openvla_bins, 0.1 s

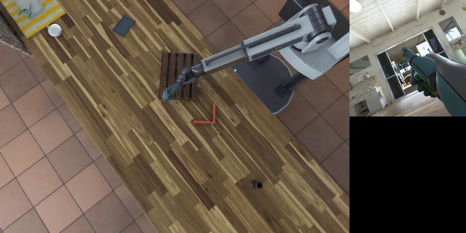R -25 -63 1275, -7 99 -9, -88 -10 -47, 0, tips 66 95 79, 21 37 77, 5 34 74, -11 33 74, -28 38 74. Base. Camera 1434, -2 -21 -98

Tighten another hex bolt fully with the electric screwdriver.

129 128 126 128 128 128 0 128 128 128 128 128 128 128 128 128 128 128 128 128 128 128 128 128 128
